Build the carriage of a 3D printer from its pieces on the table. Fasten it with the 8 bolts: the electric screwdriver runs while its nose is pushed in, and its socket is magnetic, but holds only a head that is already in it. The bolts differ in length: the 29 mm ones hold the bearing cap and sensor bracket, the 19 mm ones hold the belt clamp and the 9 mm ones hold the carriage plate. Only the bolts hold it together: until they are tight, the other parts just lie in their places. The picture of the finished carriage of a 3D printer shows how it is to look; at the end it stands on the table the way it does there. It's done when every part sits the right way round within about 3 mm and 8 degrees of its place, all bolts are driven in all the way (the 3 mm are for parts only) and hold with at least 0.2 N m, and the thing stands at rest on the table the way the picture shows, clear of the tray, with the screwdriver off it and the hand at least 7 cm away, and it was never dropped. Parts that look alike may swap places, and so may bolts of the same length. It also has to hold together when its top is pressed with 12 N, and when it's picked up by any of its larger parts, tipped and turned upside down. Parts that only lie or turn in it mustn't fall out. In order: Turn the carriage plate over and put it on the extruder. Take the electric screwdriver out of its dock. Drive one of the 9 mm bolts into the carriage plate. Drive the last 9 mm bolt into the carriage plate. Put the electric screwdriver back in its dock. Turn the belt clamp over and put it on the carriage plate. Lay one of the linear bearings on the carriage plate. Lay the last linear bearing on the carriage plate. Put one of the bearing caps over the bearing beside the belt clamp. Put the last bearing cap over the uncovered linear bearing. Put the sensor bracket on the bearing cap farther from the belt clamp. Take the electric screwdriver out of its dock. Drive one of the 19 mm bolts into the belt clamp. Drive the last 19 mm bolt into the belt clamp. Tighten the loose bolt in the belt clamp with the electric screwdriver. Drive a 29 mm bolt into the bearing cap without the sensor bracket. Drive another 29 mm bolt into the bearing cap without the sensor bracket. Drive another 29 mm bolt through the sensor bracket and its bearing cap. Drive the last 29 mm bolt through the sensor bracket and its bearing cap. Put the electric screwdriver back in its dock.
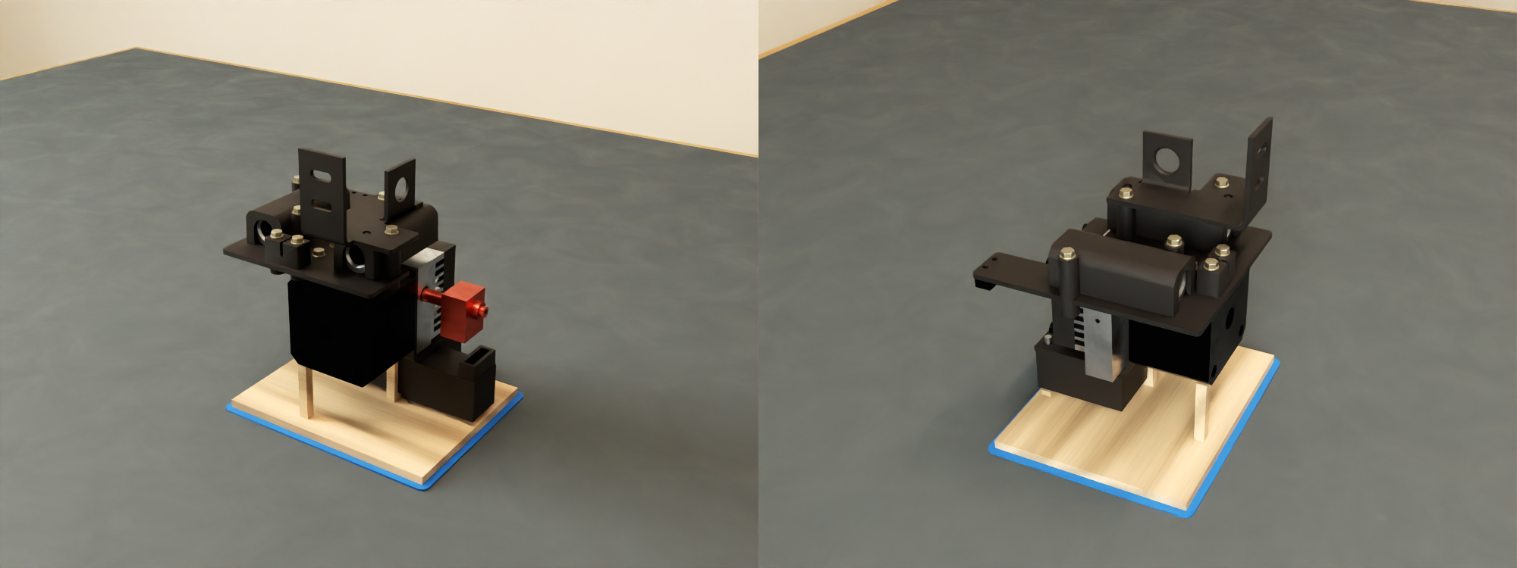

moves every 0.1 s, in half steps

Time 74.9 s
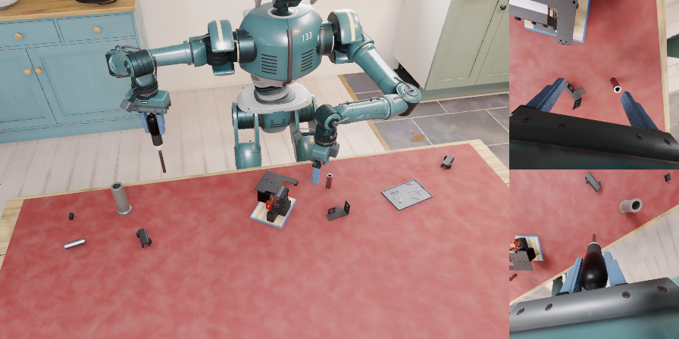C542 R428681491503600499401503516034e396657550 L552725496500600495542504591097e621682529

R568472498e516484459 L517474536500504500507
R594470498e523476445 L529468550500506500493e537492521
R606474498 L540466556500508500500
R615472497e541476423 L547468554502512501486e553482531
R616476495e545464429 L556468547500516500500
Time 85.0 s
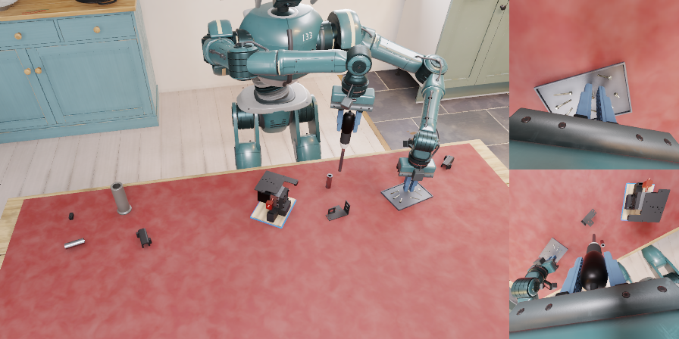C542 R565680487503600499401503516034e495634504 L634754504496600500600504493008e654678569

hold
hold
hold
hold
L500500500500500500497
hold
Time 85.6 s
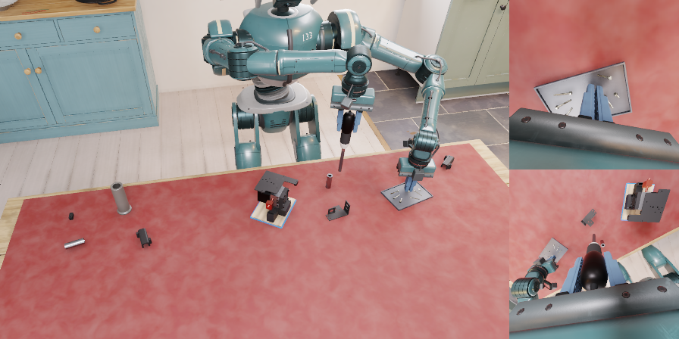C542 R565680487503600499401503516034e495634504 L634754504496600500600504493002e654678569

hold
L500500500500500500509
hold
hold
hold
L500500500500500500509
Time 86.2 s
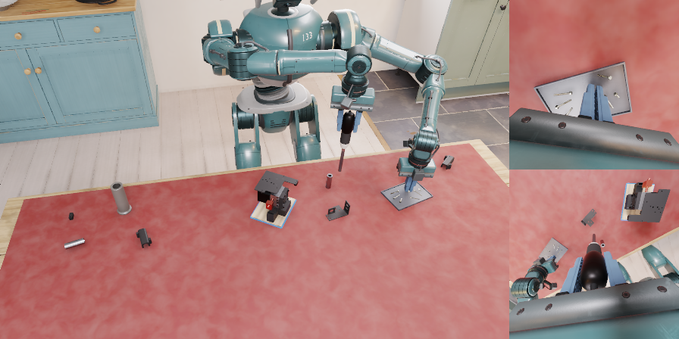C542 R565680487503600499401503516034e495634504 L634754504496600500600504493003e654679569

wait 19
L500496500
L500478500
L498458499501496503500
L490448499506474506500
L478448497511450512500
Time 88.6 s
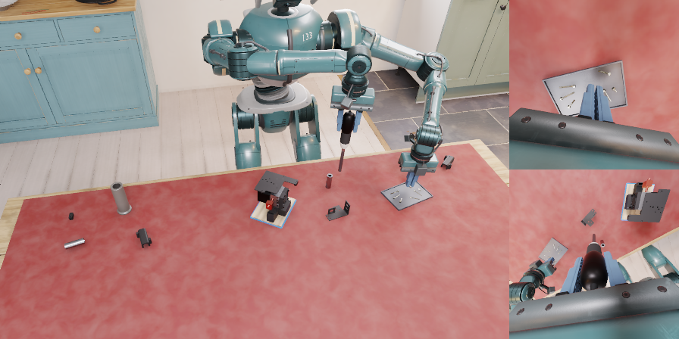C542 R565680488503600499401503516034e495634504 L633747504493600502600507501003e655676569

L467458497513434517500
L463468496515428518500
L466476495519426517500
L466480495522426516500
L466482495525426515500
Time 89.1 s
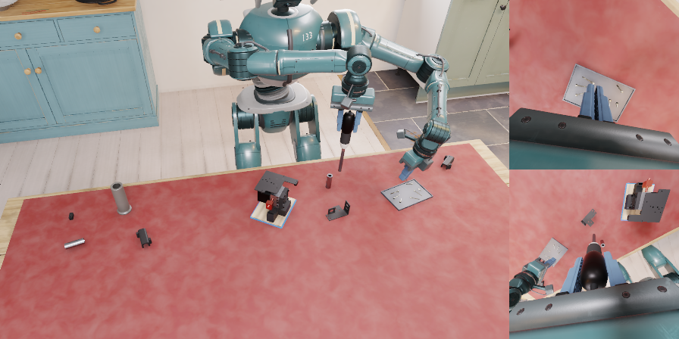C542 R565680487503600499401503516034e495634504 L623738502475597507576515563003e653677567

L464484494526426515500e494500487
L466486495532428513500
L466486495534430512500
L466488495536432512500
L464488494538432511500
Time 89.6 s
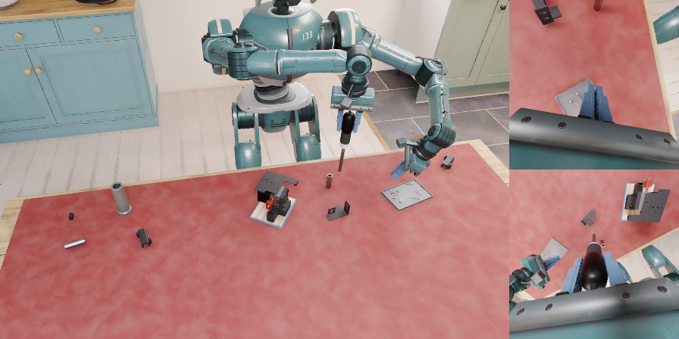C542 R565680487503600499401503516034e495634504 L614733498457590512518496598003e651678563

L464488494541434510500
L466490495544436509500e496504488
L466492495545436509500
L465490492547436510500
L464490494550440509500
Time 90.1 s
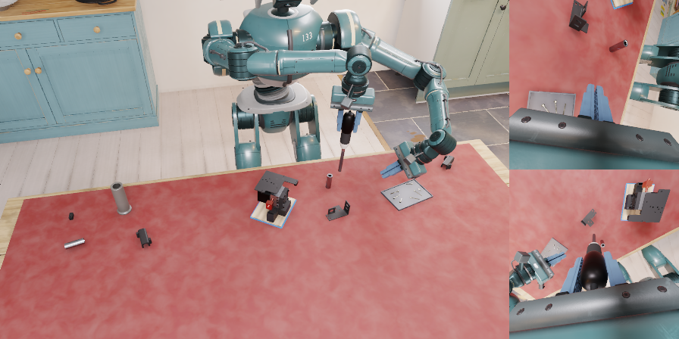C542 R565680487503600499401503516034e495634504 L606731495441579516463456582003e650680560

L464492494552442507500
L465494492556442509500
L465494492556444509500e494504492
L465494492558448509500
L465492490560450510500
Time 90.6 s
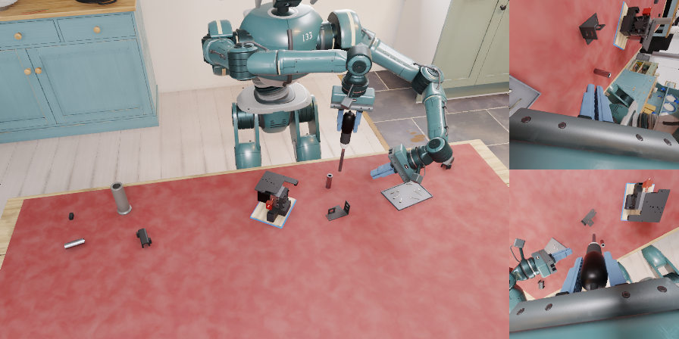C542 R565680487503600499401503516034e495634504 L598731492426564518439424522003e648682558

L465496492563452509500
L463496491564452509500
L463496490564456509500
L461498491566458510500e492508491
L461500491566460510500
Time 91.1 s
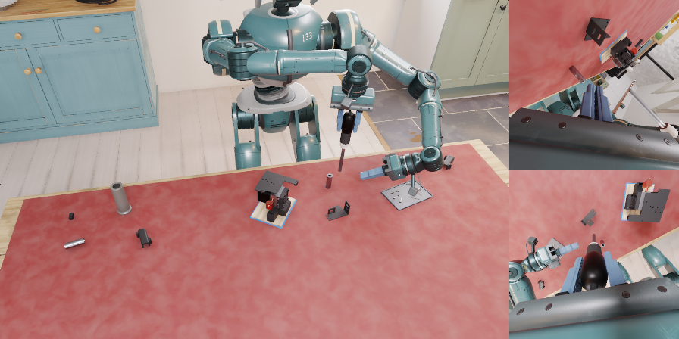C542 R565680487503600499401503516034e495634504 L589732490413546517452427451003e645685556

L462500489568462511500
L462502489569464513500e484528499
L460504488571466514500e480542504
L456508487571470514500e475550506
L452512486569472515500e471552505
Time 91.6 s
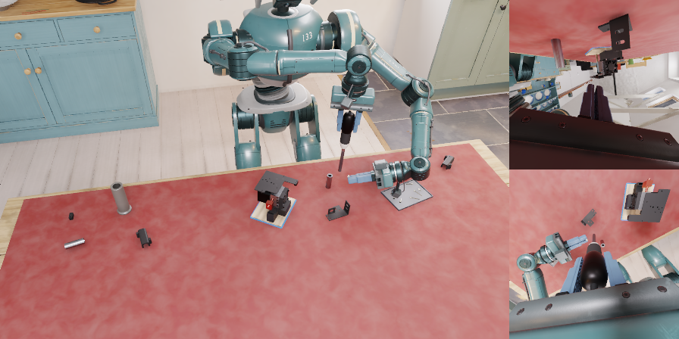C542 R565680487503600499401503516034e495634504 L578734488404525511482474405003e641694555

L456518487553478512500
L462522489535486508500e475532500
L477516494518492502500
L492506497
hold
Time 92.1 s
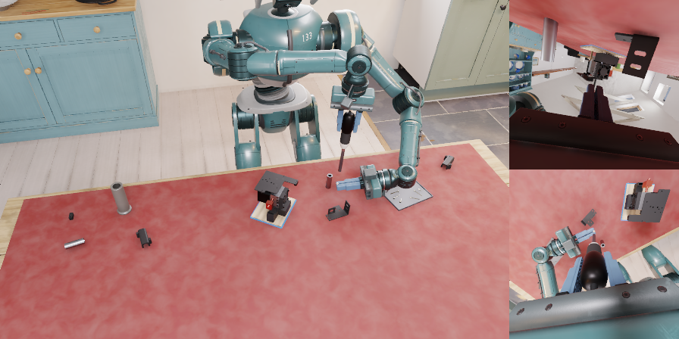C542 R565680487503600499401503516034e495634504 L570738487402517505495502400003e636701555

hold
hold
R500502500
R500516500
R500530500
R500532500
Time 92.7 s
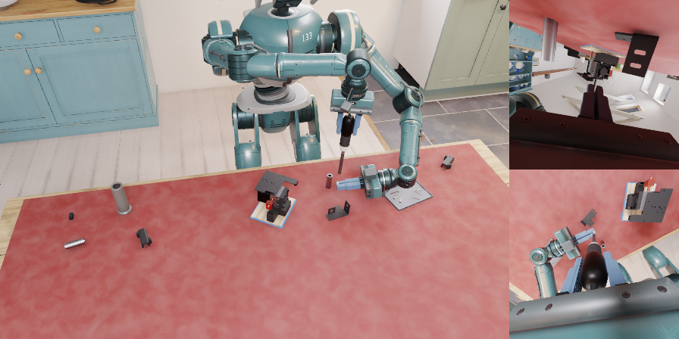C542 R565684487503600499401503516034e494636503 L570738487402517505495502400003e636701555

R499524502
hold
hold
R500498500
hold
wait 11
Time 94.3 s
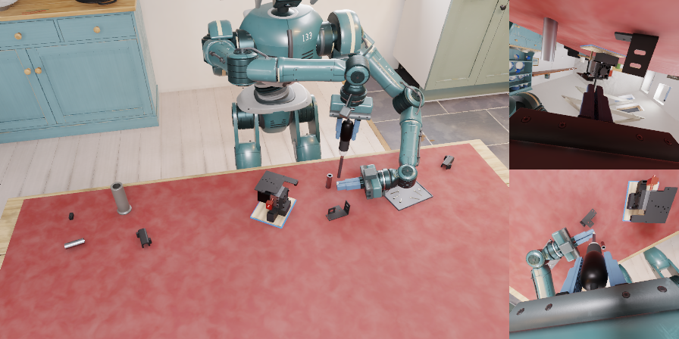C542 R565687488503600499401503516034e494638503 L570738487402517505495502400003e636701555

R500502500
R498514499
R498522499
R499522497
R499518497
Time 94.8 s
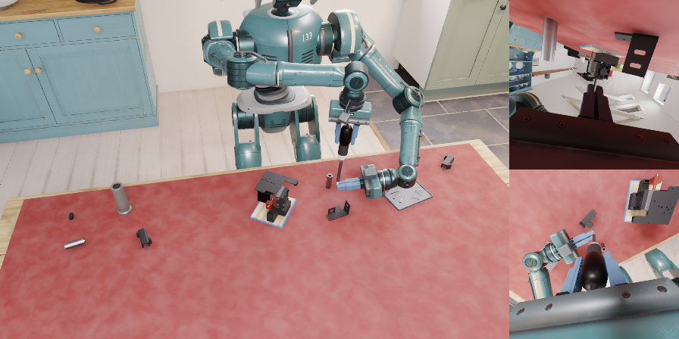C542 R565692487503600499401503516034e494640502 L570738487402517505495502400003e636701555

R500512500
R500506500
R500504500
R500506500
R500508500
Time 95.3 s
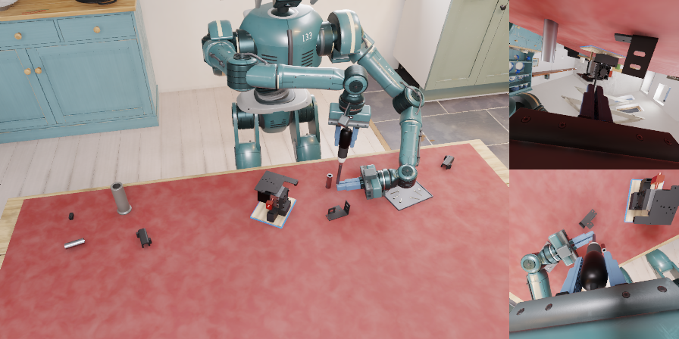C542 R565694487503600499401503516034e494641502 L570739487402517505495502400003e636701555

R500508500 L500496500500500506500
L498494499501500517500e478526503
L496494499500500525500
L496496501499500527500e461540502
R500506500 L497496501499500521500
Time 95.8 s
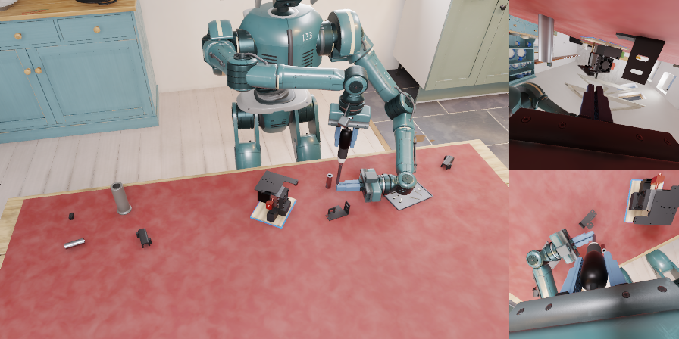C542 R565694487502600499401503516034e494641501 L570739487400501505495501400003e630707556

R500508500 L499498502500500513500
R500510500 L500496500
hold
R498508499
R500508500
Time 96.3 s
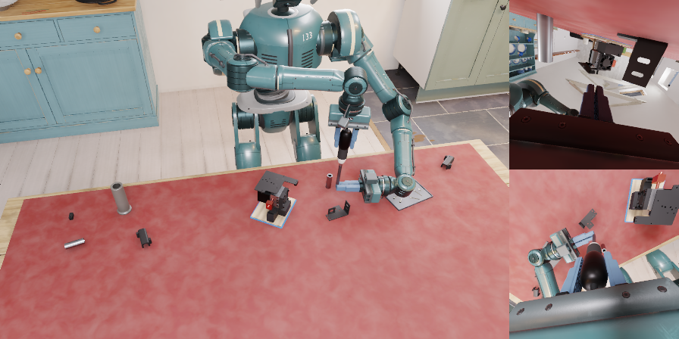C542 R565695487503600500401503516034e493641501 L570739487400498505495500400003e628709556

hold
hold
R498502499
R498498499
R497496501 L500498500
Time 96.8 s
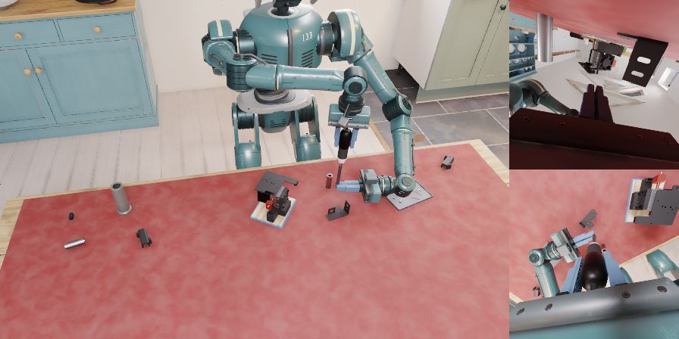C542 R565694487503600499401503516034e493641501 L569739487400498505495500400003e628709556

R499498502
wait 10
L500498500
hold
hold
hold
hold
hold
hold
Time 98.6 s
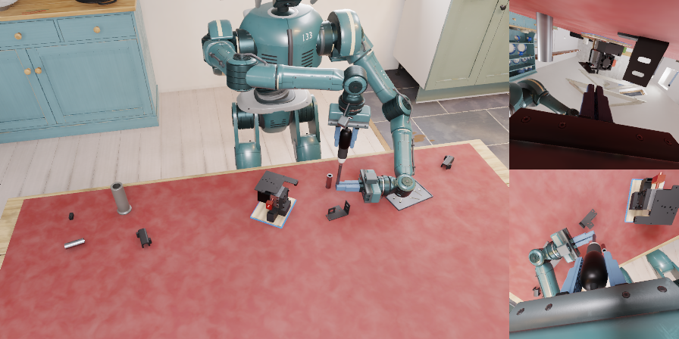C542 R565694487503600499401503516034e493641501 L569739487400498505495500400003e628709556

R500496500 Le495508502
L500500500500500500515
L500500500500500500508
hold
L500500500500500500497
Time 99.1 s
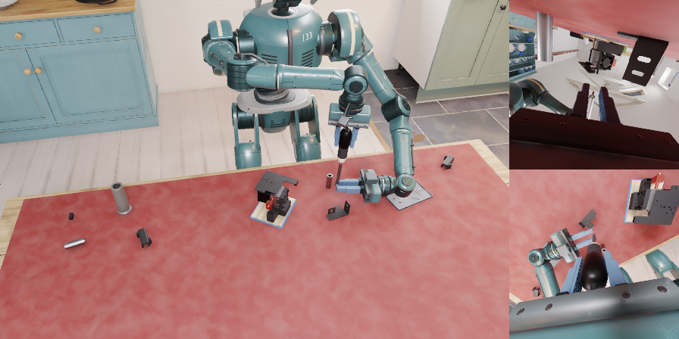C542 R565694487503600499401503516034e494641501 L569739487400498505495500400018e627710556

hold
hold
L500502500500500500497
hold
R500494500 L506500500
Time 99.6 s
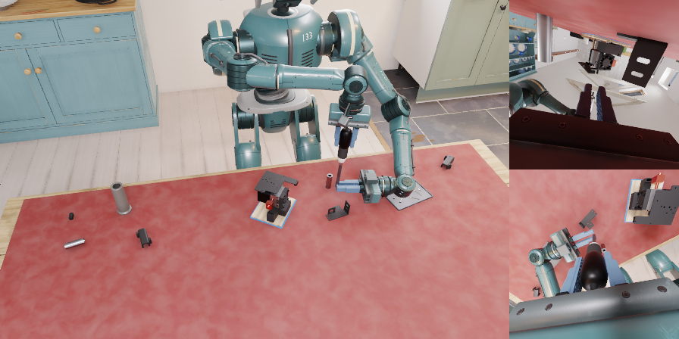C542 R565694487503600499401503516034e494641501 L570739487400498505494500400011e627710556

R500482500 L525498500
R496466501 L548500502499500497500
R481452500 L568500504493504489500
R463444502 L583500509487510476500
R444448502 L595500513481516457500
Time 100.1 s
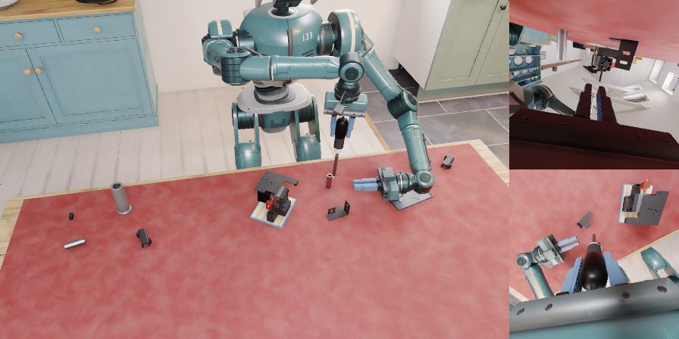C542 R560683487503600499401503516034e490636502 L586739488401511510490495401011e632705556

R433456505 L599502519473520444500
R423464503 L600500522469524437500
R423472503 L594502522470524435497
R421480503 L593502519468524434509
R418486504e420492504 L593504517468526434500
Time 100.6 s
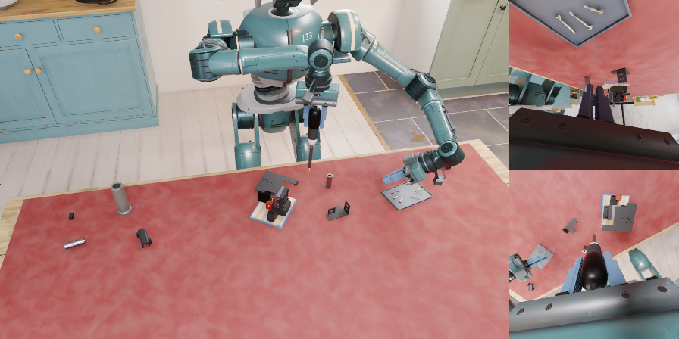C542 R539676488503600499401503516034e470632500 L613737492429568517461481410009e646690560

R418490506 L590504516470524435504e540446533
R418496504 L586506515470524435500
R418502506 L588506513468524434500
R420510504 L587508513468526434497
R425520504 L585512512467524436500
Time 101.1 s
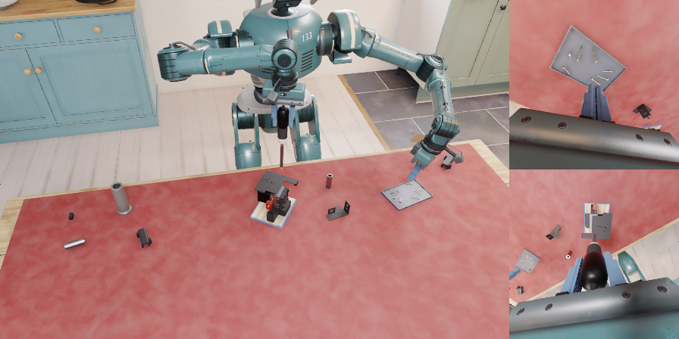C542 R517677489503600499401503516034e448634503 L635736495484599502432490427000e655678571

R432532502 L582520509468522438508
R453542503 L567536508474518447500
R476544502e475516506 L546546507481514462500
R491540501 L524546504492508480500
R498526499 L508538503
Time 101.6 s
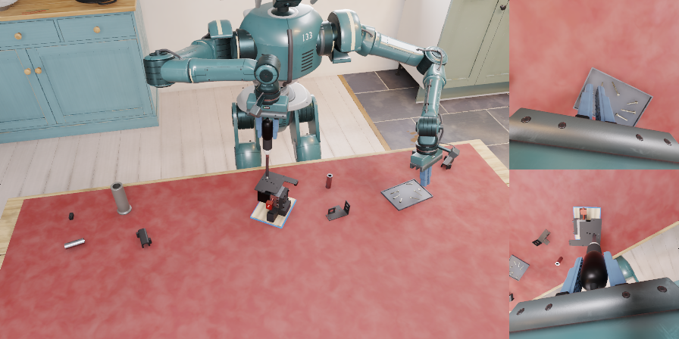C542 R508688490503600499401503516034e437639505 L647745497518597484422504438007e657676580

R500514500 L500522500
hold
hold
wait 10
L500502500
L500508500498502499500
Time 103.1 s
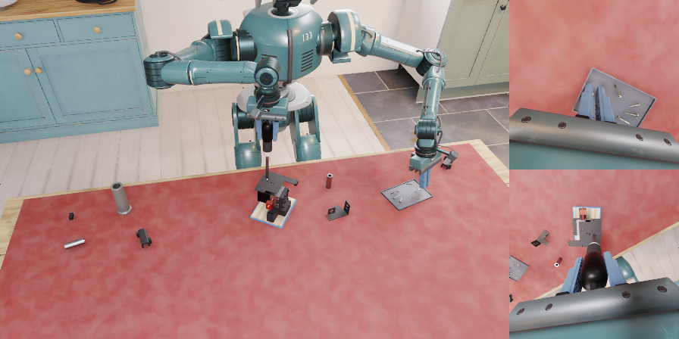C542 R508689490503600499401503516034e437640505 L647747497518597485422504437007e657677579

L499512502
L499512502500504500500
L500510500
L500510500
L500510500
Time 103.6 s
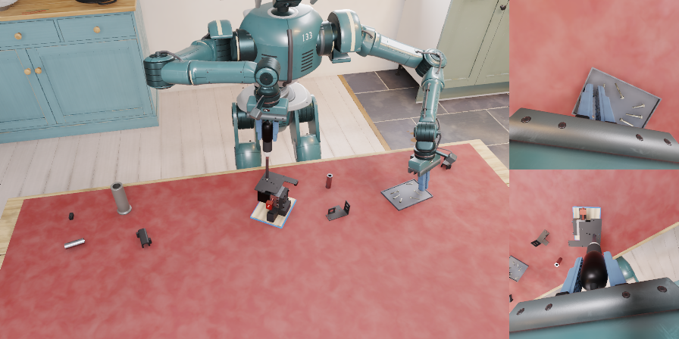C542 R508689490503600499401503516034e437640505 L646750498518597484421504439007e656678579

L500510500
L500510500
L500508500
L500504500
L500504500
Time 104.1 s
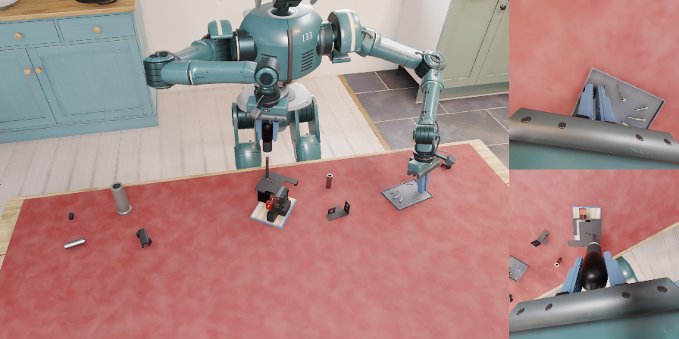C542 R508689490503600499401503516034e437640505 L646752498518597484421504439007e656679579

L500504500
L500504500
L500504500
L500504500
L500500500
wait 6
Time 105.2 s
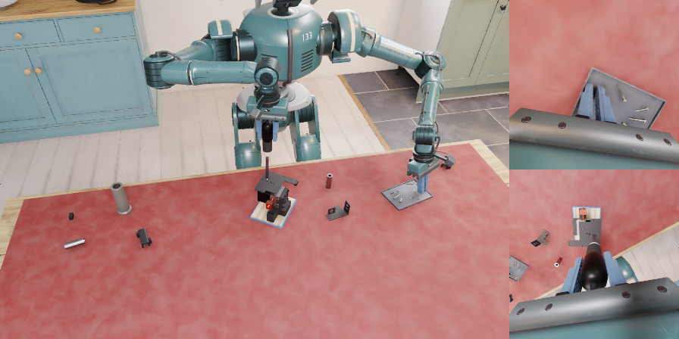C542 R508689490503600499401503516034e437640505 L646753497518597484421504439007e656679579

L500500500500500500497
hold
L500500500500500500504
hold
L500500500500500500497
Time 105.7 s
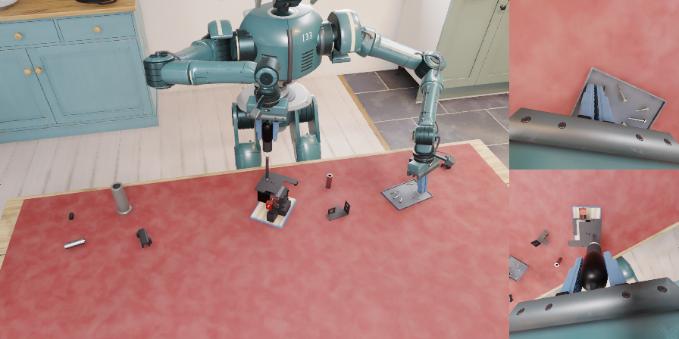C542 R508689490503600499401503516034e437640505 L646753497518597484421504439003e656679579

hold
hold
L500500500500500500509
hold
hold
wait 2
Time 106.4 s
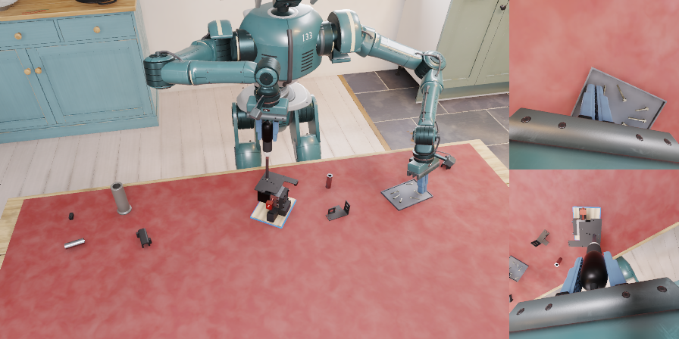C542 R508689490503600499401503516034e437640505 L646753497518597484421504439002e656679579

hold
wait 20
R500500500
R500502500
R500504500
R500504500
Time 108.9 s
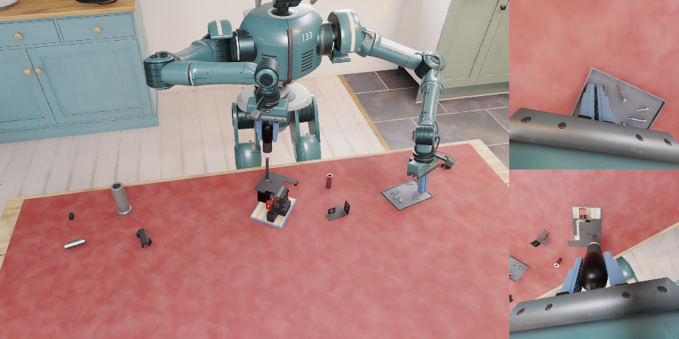C542 R508690490503600499401503516034e437641505 L646753497518597484421504439003e656679579

R499504502
R499502502
R500502500
R500502500
R500502500
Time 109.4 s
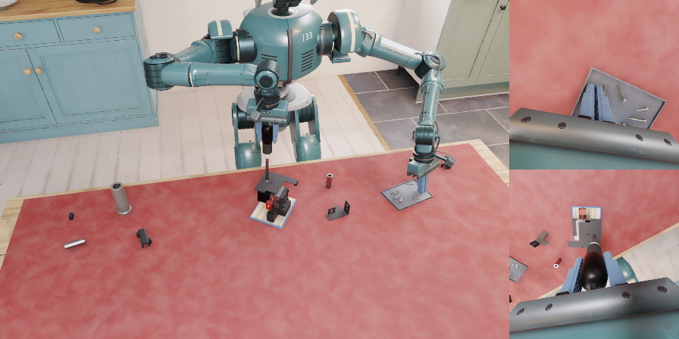C542 R508691490503600499401503516034e437641505 L646753497518597484421504439003e656679579

R500502500
R500504500
R500504500
R500502500
R500502500
R500504500
R500498500
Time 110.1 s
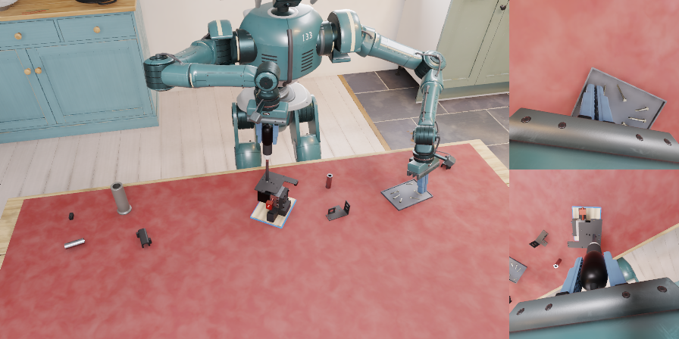C542 R508692490503600499401503516034e437642505 L646753497518597484421504439003e656679579

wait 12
R500500500
R500504500
R500510500
R500512500
R500508500500502500500
hold
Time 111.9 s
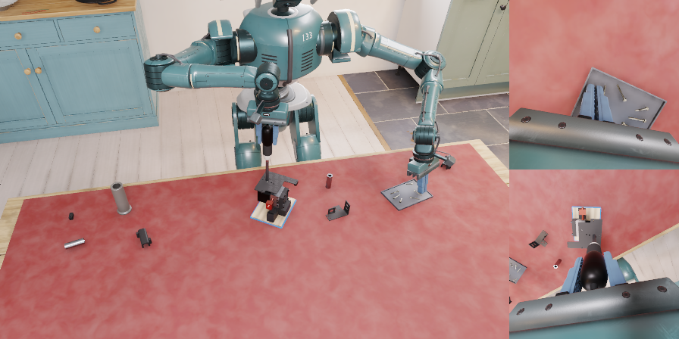C542 R508693490503600499401503516034e437642505 L646753498518597484421504439003e656679579

R500508500
hold
hold
R500508500
R500510500
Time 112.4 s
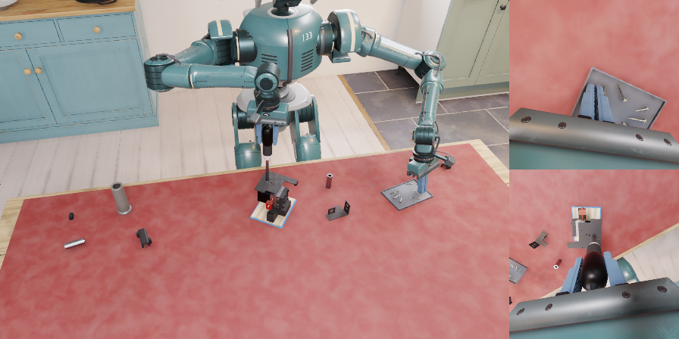C542 R508693490503600499401503517034e437642505 L646753498518597484421504439003e656680579

R500510500500502500500
R500508500
hold
R500508500
hold
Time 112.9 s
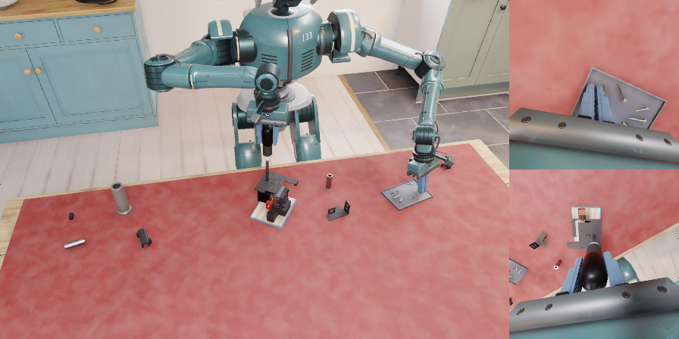C542 R508693490503600499402503517034e437642505 L646753498518597484421504439003e656680579

R500510500
R500510500500502500500
hold
hold
hold
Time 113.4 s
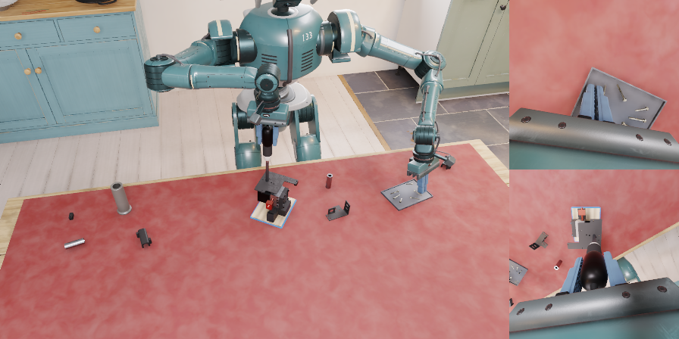C542 R509693490503600499402503518034e437642505 L646753498518597484421504439003e656679579

hold
hold
R500510500500502500500
hold
hold
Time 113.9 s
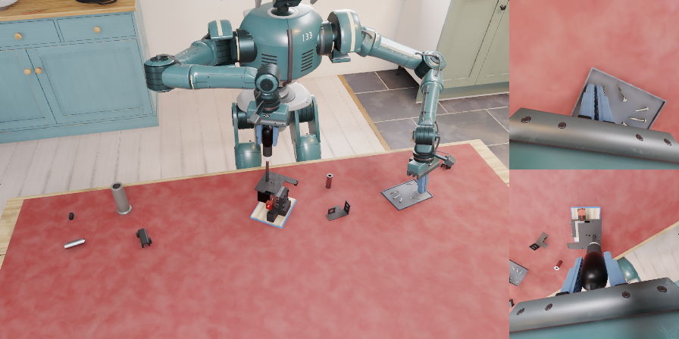C542 R509693490502600499402503519034e437642505 L646753498518597484421504439003e656679579

hold
hold
hold
R500510500500502500500
hold
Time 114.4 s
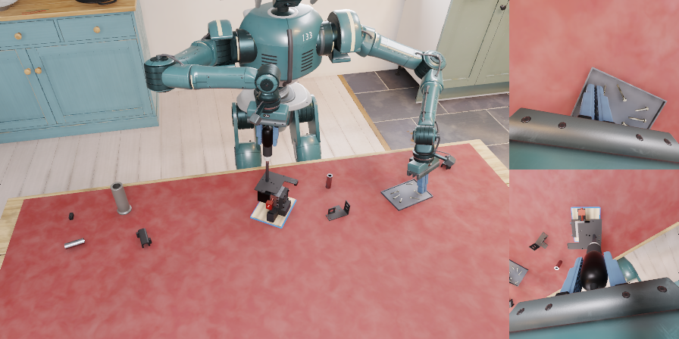C542 R509694490502600499402503519034e437643505 L646753498518597484421504439003e656679579

R500498500500500500500
hold
hold
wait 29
R500502500 L500498500
R501492498 L500482500
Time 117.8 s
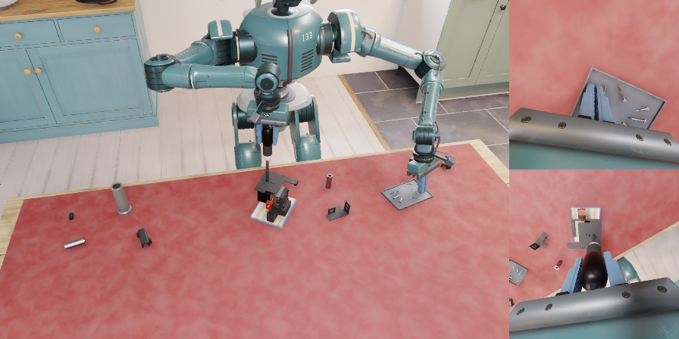C542 R509693490502600499402503519034e437642505 L646753498518597484421504439003e656679579

R503478499 L499462496
R509456499 L499450478501500503500
R519446500 L495446460502498505500
R536448500 L485442444504492514500
R551454498 L471438437507486523500
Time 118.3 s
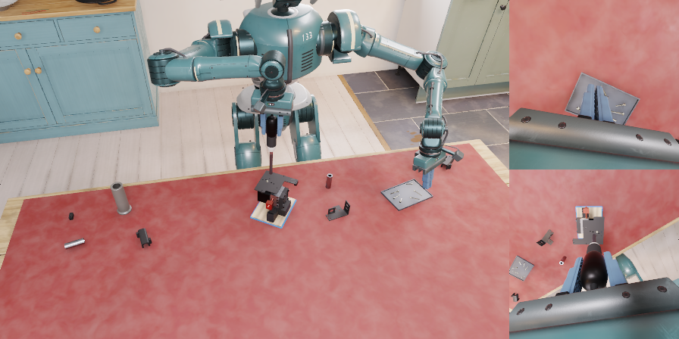C542 R513683490502600499402503519034e442638504 L645740490513598486422501437003e655678573

R562462498 L452442437511480536500
R566470497 L433448443513476542500
R571476497500498500500 L417456453517472550500
R573480497e570482494 L404462459521470556500
R575486496 L395468466524468559500
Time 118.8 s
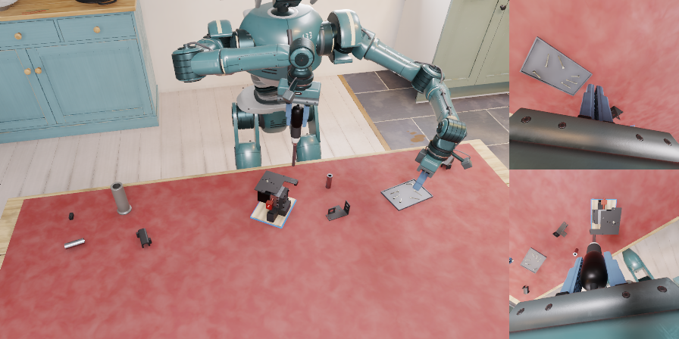C542 R531675489502600499402502518034e461632501 L628727475473596498443483420003e647681555

R573492496 L394474476526470560500e464516456
R573496497499498497500 L391484486528470560500
R575500498 L390490494531470559500
R573504497 L391498505529474557500
R573510497 L394506512528476554500
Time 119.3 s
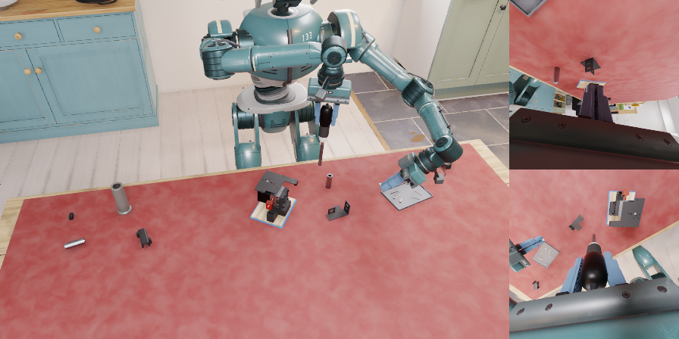C542 R551675488503600499401503517034e480631501 L599725473426567507478485404003e638689547

R569520496 L399516523526480547500
R562530498 L407526530524484540500
R545540498498498499500 L414534540519488532500e488550534
R523544500 L428538545513492524500
R509536499 L450534542508496513500
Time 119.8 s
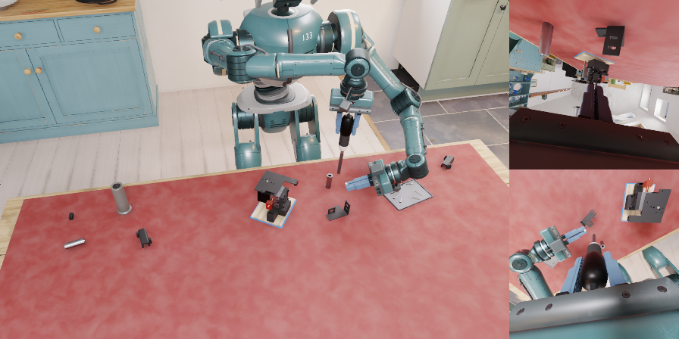C542 R565684487503600498401503516034e494636503 L575734482407537506494500400003e633703555

R502526501 L469526534504498506500
R500512500 L487514519
L497506508
R500498500
hold
L500500500
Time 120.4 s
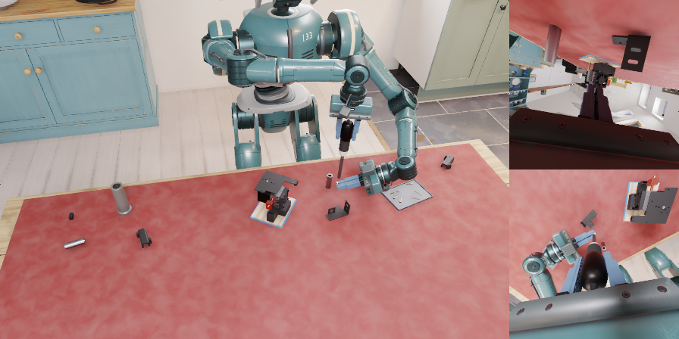C542 R565687487503600498401503516034e494638502 L571738487406534506495502400003e633706559

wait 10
R500500500
R499508502
R497520501
R497524501
R498522499
